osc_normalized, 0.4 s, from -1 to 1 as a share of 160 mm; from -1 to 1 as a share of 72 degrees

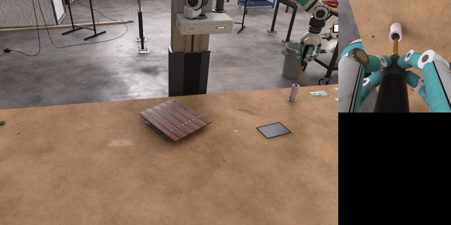R 451 547 278, -4 -2 -100, 50 -87 0, 27, tips 0 -21 145, 20 -6 145, 12 17 145, -12 18 145, -21 -7 145. Base. Camera 1743 -397 864, -82 11 -56, 14 99 0

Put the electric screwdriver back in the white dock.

[-0.011, -0.013, -0.205, 0.000, 0.000, 0.000, 0.85, 0.000, 0.000, 0.000, 0.000, 0.000, 0.000, 0.000, 0.000, 0.000, 0.000, 0.000, 0.000, 0.000, 0.000, 0.000, 0.000, 0.000, 0.000]
